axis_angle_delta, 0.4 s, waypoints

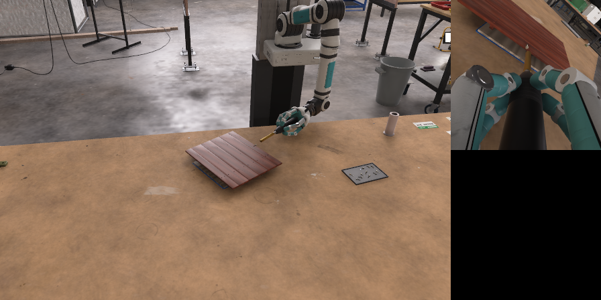R 549 -146 61, 49 -85 -20, -85 -43 -30, 26, tips 0 -22 146, 21 -7 147, 12 17 146, -12 17 146, -20 -7 146. Base. Camera 1864 -585 864, -82 11 -56, 14 99 0

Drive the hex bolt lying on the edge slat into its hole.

position: 0.6 -0.4 -0.1; gripper: 1.2; thumb: 0.1 2.4 -1.5; index: -3.4 1.2 -2.6; middle: -1.6 -3.1 -2.6; ring: 1.8 -2.4 -2.0; little: 3.1 0.7 -2.1
base: 0.0 0.0 0.0
